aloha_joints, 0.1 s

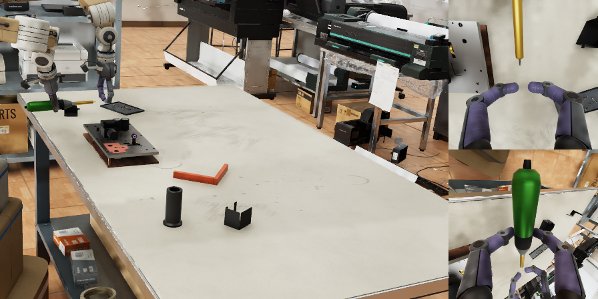R joints 86 0 -102 101 -45 -12 69, 290 112 853, -1 56 -83, -42 75 51, 27, tips 0 -21 145, 0 22 146. L joints 103 17 -120 83 -65 14 96, 444 205 846, 0 0 -100, -49 87 0, 14, tips 0 16 130, 0 -15 131. Torso joints 469. Base. Camera 806 -1965 1457, 3 94 -33, 100 0 8
[1.805, 0.299, -2.092, 1.455, -1.131, 0.243, 1.673, 0.11, 0.000, 0.016, 0.130, 0.000, -0.015, 0.131, 1.498, 0.000, -1.775, 1.759, -0.793, -0.216, 1.212, 0.21, 0.000, -0.021, 0.145, 0.000, 0.022, 0.146, 0.469, 0.000, 0.000, 0.000]

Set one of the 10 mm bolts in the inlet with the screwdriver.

[1.802, 0.308, -2.081, 1.468, -1.124, 0.226, 1.697, 0.23, 0.000, 0.028, 0.131, 0.000, -0.028, 0.131, 1.508, 0.005, -1.766, 1.777, -0.804, -0.221, 1.235, 0.09, 0.000, 0.006, 0.131, 0.000, -0.017, 0.125, 0.469, 0.000, 0.000, 0.000]
